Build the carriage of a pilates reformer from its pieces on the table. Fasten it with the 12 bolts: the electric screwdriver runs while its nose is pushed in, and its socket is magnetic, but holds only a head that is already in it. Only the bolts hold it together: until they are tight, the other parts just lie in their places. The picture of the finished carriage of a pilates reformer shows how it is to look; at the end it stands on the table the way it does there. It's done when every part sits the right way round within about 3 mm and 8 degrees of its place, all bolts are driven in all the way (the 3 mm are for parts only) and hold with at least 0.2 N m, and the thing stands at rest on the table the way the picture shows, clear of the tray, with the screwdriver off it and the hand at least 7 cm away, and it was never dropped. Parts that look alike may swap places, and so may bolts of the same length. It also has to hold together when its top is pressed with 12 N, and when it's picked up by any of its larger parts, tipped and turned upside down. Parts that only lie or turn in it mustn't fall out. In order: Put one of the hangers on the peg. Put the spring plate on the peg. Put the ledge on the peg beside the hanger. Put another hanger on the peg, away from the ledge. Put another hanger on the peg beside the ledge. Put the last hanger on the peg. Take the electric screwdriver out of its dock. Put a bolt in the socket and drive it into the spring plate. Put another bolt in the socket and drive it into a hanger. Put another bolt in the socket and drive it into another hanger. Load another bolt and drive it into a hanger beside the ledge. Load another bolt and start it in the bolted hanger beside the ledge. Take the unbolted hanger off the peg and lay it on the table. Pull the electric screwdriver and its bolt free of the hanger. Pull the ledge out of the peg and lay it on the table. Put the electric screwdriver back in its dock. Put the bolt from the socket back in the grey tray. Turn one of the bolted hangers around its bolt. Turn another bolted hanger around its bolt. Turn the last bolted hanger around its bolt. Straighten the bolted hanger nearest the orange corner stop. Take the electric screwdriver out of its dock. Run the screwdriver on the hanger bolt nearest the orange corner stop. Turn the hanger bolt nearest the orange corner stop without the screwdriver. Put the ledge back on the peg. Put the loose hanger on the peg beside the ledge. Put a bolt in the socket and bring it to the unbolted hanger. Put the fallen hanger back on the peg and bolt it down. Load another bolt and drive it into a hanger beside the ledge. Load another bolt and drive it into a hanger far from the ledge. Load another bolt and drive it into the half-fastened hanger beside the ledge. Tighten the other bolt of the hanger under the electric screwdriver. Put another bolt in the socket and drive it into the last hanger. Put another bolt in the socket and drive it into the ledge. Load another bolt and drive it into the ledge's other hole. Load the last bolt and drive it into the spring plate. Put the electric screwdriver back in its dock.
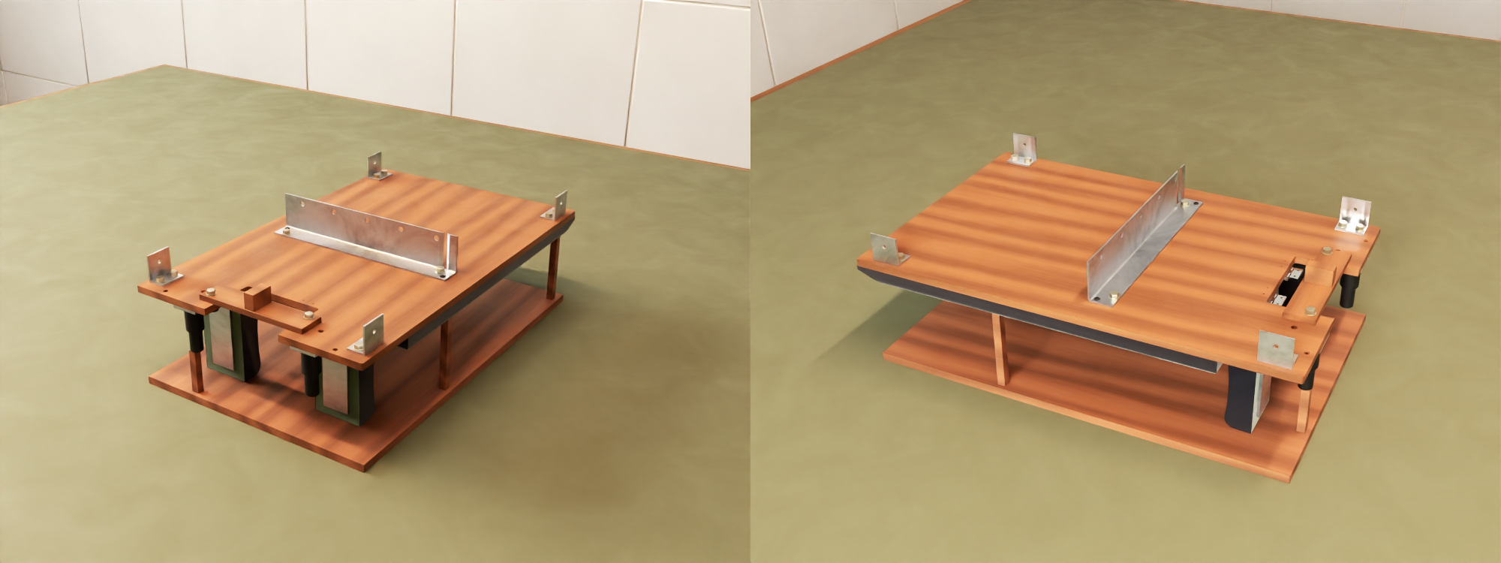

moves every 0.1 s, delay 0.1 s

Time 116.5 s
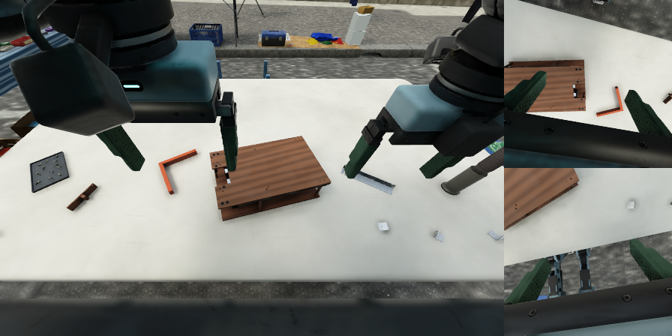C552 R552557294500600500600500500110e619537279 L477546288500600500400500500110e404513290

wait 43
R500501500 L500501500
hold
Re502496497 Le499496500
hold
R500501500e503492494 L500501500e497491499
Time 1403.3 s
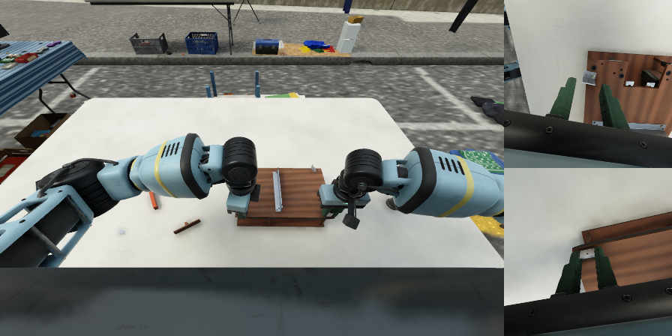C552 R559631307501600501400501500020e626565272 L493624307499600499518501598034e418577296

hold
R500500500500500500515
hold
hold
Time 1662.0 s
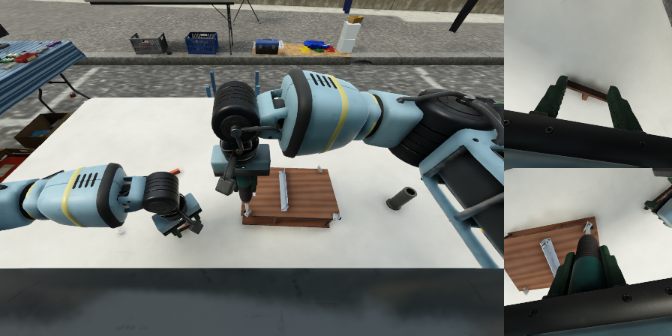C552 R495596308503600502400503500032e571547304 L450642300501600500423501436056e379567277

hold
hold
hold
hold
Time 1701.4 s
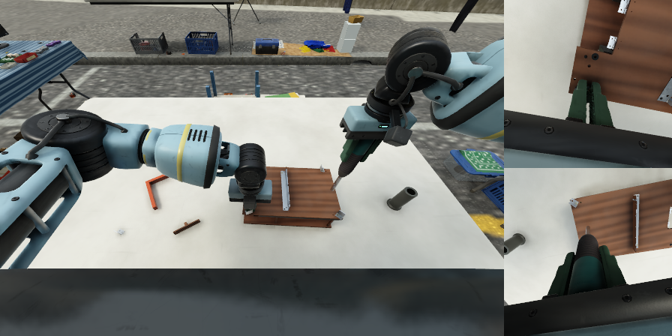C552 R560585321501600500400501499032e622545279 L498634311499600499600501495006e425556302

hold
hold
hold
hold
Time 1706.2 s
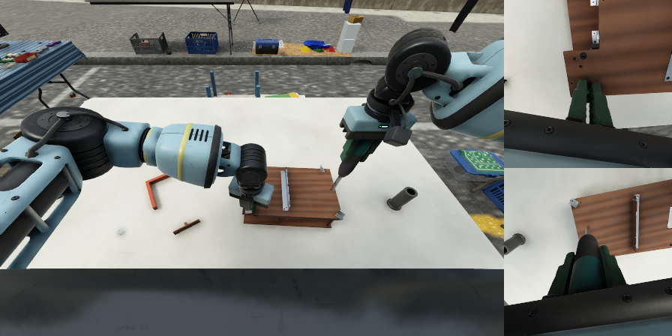C552 R560585321501600500400501499032e622545279 L498634311499600500592501461006e426555303

L501499499500517500500
L501499499500517500500
L501499499500516500500
L501499499500516500500
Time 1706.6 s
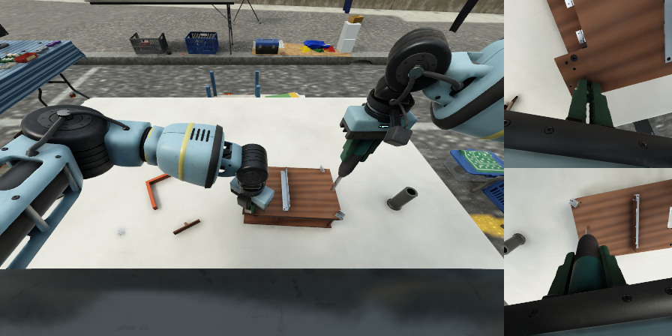C552 R560585321501600500400501499032e622545279 L499634311499600500579501439006e426555303

L501499499500516499500
L501499499500515499500
L500499500500512500500
L500499500500508500500
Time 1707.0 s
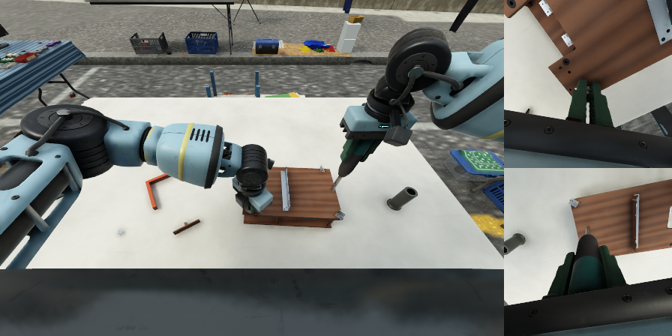C552 R560585321501600500400501499032e622545279 L499634310499600500564500423006e426554303

L500499500500505500500e501495500
L500499500500503500500
hold
hold
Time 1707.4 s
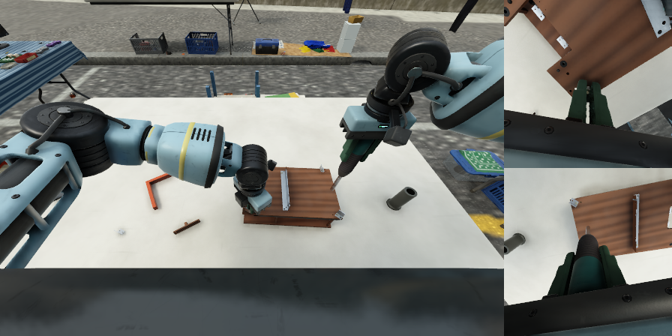C552 R560586321501600500400501499032e622545280 L499634311499600500560500420006e427554303

hold
hold
hold
hold
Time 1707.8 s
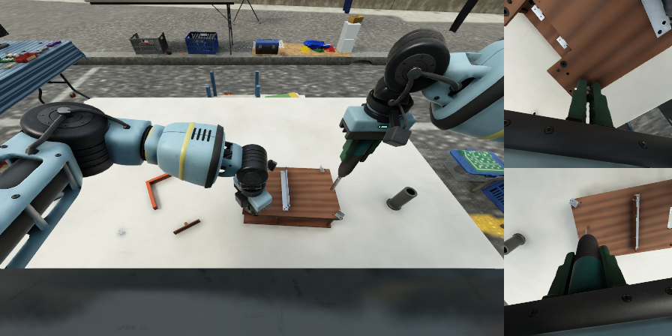C552 R560586321501600500400501499032e622545280 L499634311499600500560500420006e427554303

hold
hold
hold
hold
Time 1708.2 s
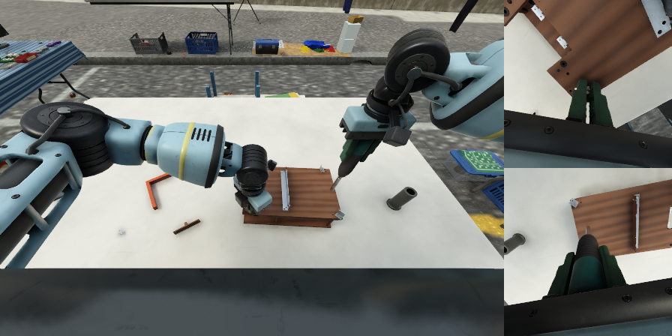C552 R560586321501600500400501499032e622545280 L499634311499600500560500420006e427554303

L501499499500500500514
L501499499500500500507
hold
L499500500
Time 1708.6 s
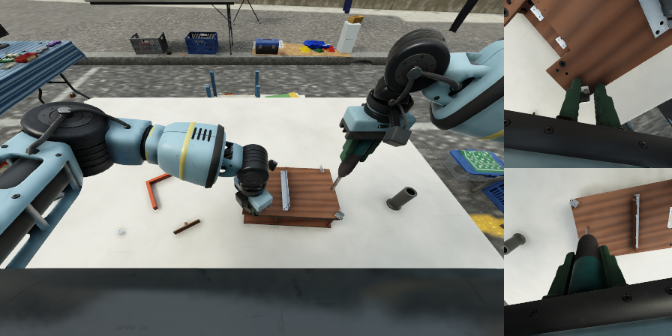C552 R560586321501600500400501499032e622545280 L499634311499600500560500420013e427554303

hold
L499500500500496500500
L500500500500492500500
L500500501500488500500
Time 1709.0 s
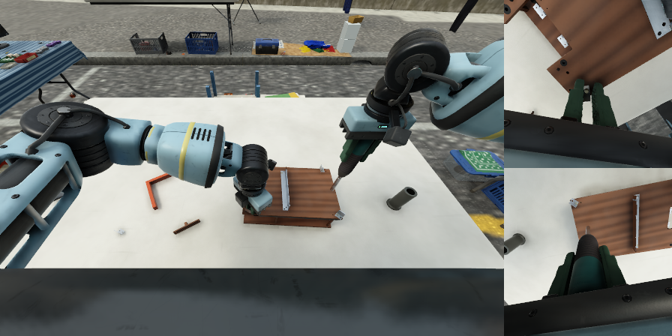C552 R560586321501600500400501499032e622545280 L499634311499600500565500424013e427554303

L499500501500483500500
L499500501500478500500
L499500500500475500500
L498500501500473500500
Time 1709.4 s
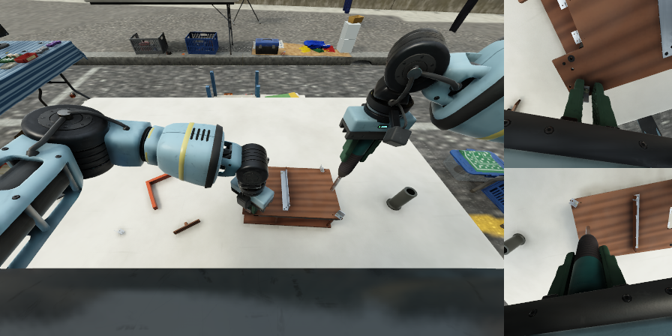C552 R560586321501600500400501499032e622545280 L499634311499600500587500451013e426555303

L498500501500472500500e498500500
L499500500500472500500
L499500500500472500500
L498500500500472500500
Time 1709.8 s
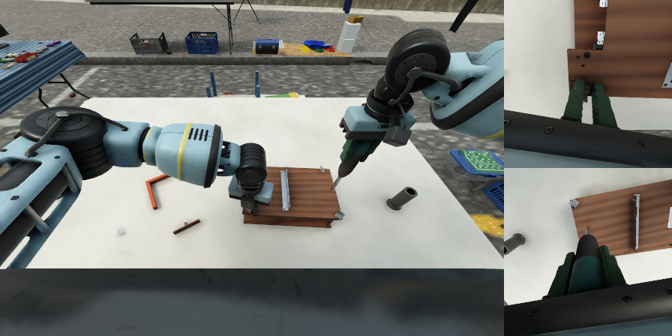C552 R560586321501600500400501499032e622545280 L498634311500600499600500492013e425556303

L498500500500472500500
L499500499500472500500
L499500499500472500500
L499500499500473500500e500500500
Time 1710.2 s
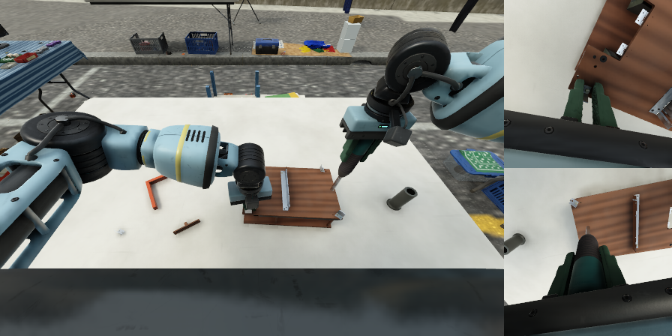C552 R560586321501600500400501499032e622545279 L498634311500600499596500528013e424558302

L499500500500473501500
L499499500500472501500
L499500499500472500500
L499500499500472500500
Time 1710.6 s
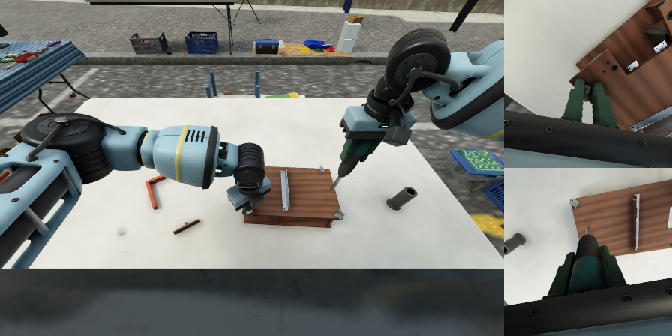C552 R560586321501600500400501499032e622545280 L497634311499600499577501564013e423558302

L499500499500472500500
L499500499500472500500
L499500499500472500500e498501500
L499500498500472500500
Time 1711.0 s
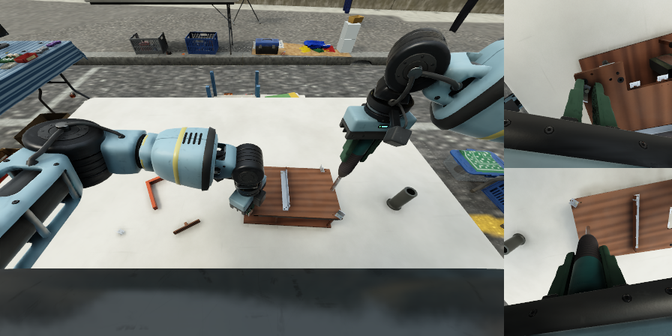C552 R560586321501600500400501499032e622545280 L497634311500600499544501590013e422560302

L500500498500473500500
L500500498500473500500
L500500499500472500500
L500500499500472500500
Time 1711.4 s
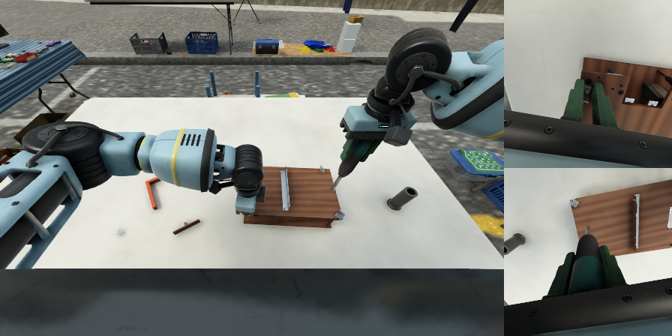C552 R560585321501600500400501499032e622545279 L497634310500600499499501600013e422562301

L500500498500472500500
L500500498500472500500e500501499
L500500499500473500500
L500499500500472500500
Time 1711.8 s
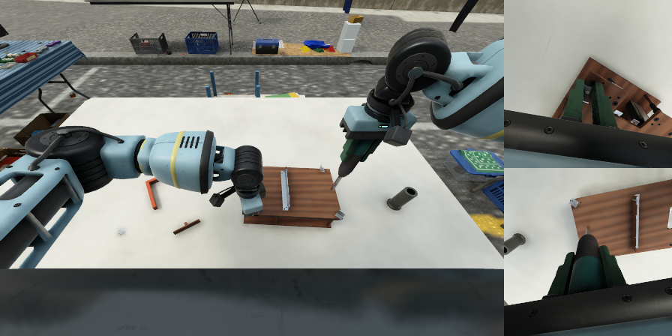C552 R560585321501600500400501499032e622545279 L497634310500600499459501591013e421563301

L500501499500472500500
L501500499500472500500
L501500498500472500500
L501500499500472500500
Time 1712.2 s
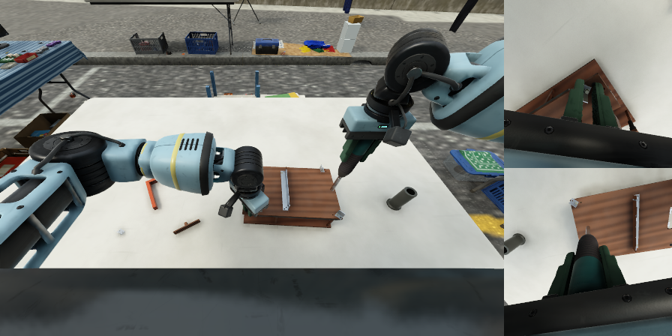C552 R560586321501600500400501499032e622545280 L497634309501600500425501566013e421566300

L501500499500473500500e501502500
L501500499500473500500
L501500499500472500500
L501500499500472500500
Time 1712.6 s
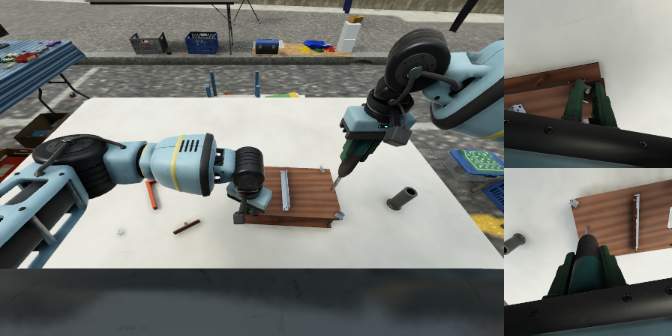C552 R560585321501600500400501499032e622545279 L497634309501600500405501530013e421568299

L501500500500472500500
L501500500500472500500
L501500500500472500500e501503499
L502499500500473500500
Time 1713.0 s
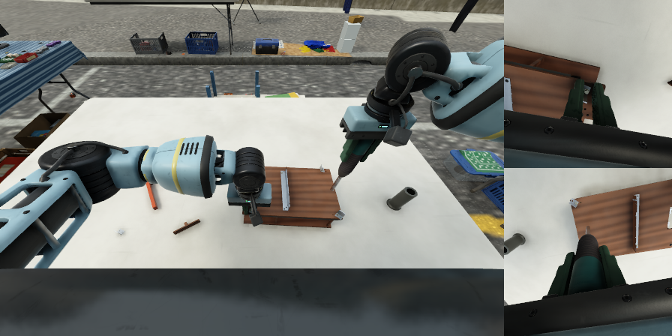C552 R560585321501600500400501499032e622545279 L498634309500600500400500494013e421570299

L502500500500473500500
L501501500500472500500
L501500500500472500500
L501499500500475500500
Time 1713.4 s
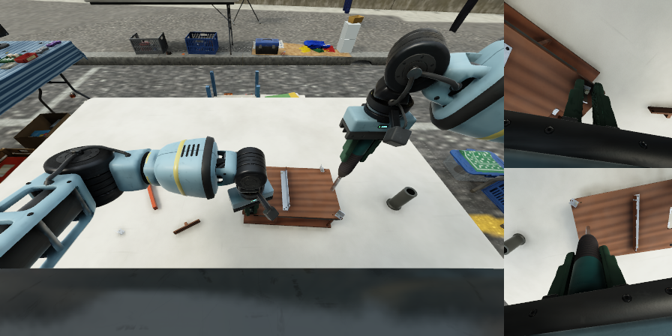C552 R560586321501600500400501499032e622545280 L498634309500600500413500450013e422573298

L501500500500480500500e501502500
L501500500500485500500
L501500501500490500500
L500500500500494500500
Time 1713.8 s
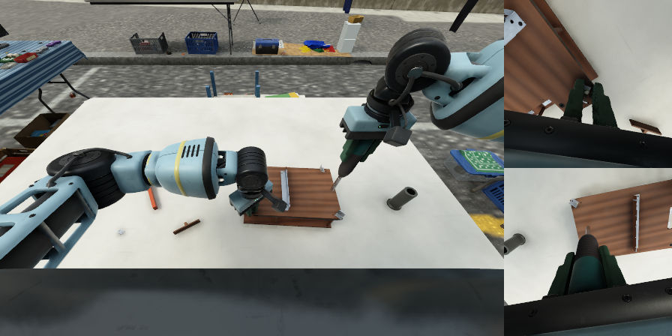C552 R560585321501600500400501499032e622545280 L498634309500600500425500433013e422574298

L500500500
hold
hold
hold
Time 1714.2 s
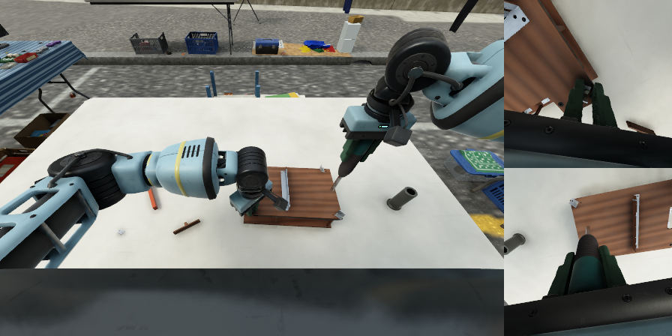C552 R560585321501600500400501499032e622545279 L498634309500600500426500433013e422574298

hold
hold
hold
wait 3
L500500500500500500487
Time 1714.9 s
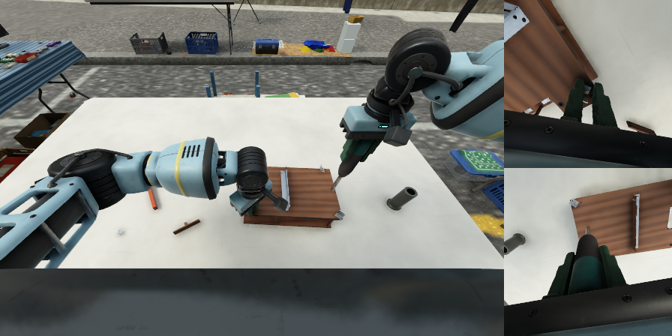C552 R560585321501600500400501499032e622545279 L498634309500600500426500433013e422574298

hold
hold
hold
L500500500500501500500
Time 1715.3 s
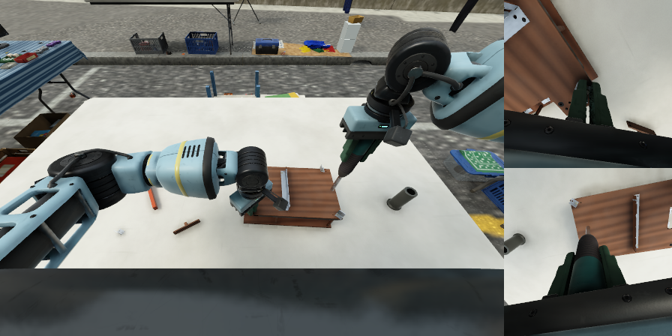C552 R560585321501600500400501499032e622545280 L498634309500600500426500433006e422574298

L500500500500505500500
L499500500500509500500
L499500500500513500500
L499500500500517500500
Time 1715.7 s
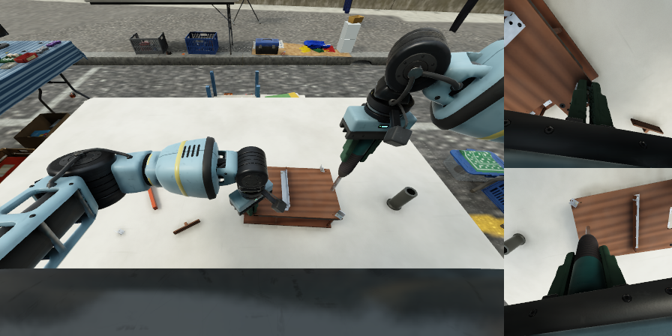C552 R560585321501600500400501499032e622545280 L498634309500600500416500445006e422574298

L499500499501522500500
L499500499501526500500e499492502
L499500500500528500500
L499500500499528500500
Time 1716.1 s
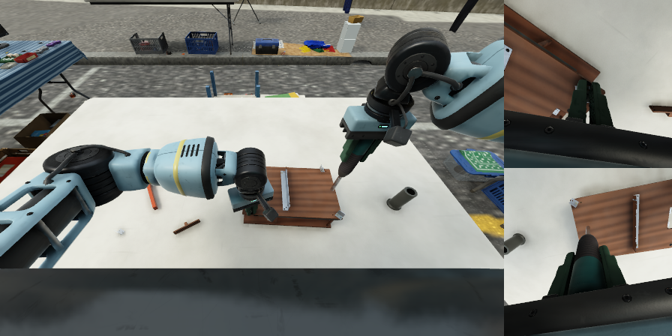C552 R560585321501600500400501499032e622545279 L498634309500600500402500481006e422571299

L498500500500528500500
L498500500500528500500
L499500500500527500500
L499500500500527500500e500492503
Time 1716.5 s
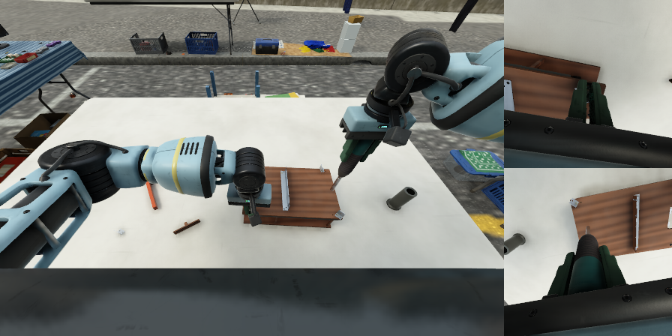C552 R560586321501600500400501499032e622545280 L497634309500600500402500522006e421569299

L499500501500528500500
L499500501500528500500
L499500501500528500500
L499500501500528500500
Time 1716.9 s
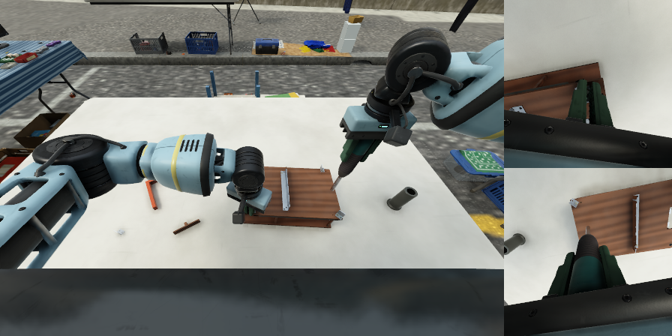C552 R560585321501600500400501499032e622545280 L497634309500600499417501556006e421566300

L499500501500527500500
L499499501500527500500e500492502
L499500501500528500500
L500500501500528500500
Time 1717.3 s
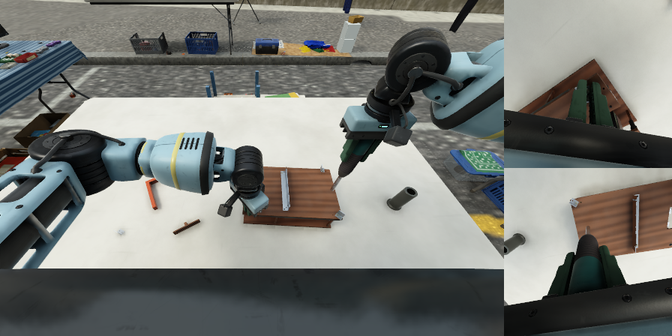C552 R560585321501600500400501499032e622545279 L496634309500600499447501585006e421564300

L500500501501528500500
L500500501500528499500
L500499501500528499500
L500499501500527500500e502493501
